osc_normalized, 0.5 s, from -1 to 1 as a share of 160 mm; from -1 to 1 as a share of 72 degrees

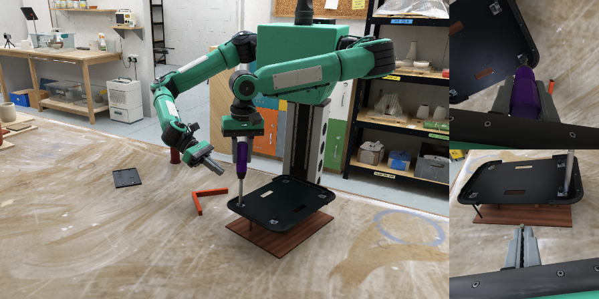R 610 -54 126, 0 89 -45, 100 0 0, 2. L 705 76 238, 1 0 -100, 62 -79 0, 29. Base. Camera 1539 510 650, -80 -47 -38, -51 86 1

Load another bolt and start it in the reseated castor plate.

[0.000, 0.000, 0.000, 0.000, 0.000, 0.000, 0.93, 0.004, 0.003, 0.007, -0.006, -0.002, 0.048, 1.00, 0.000, 0.000, 0.000]
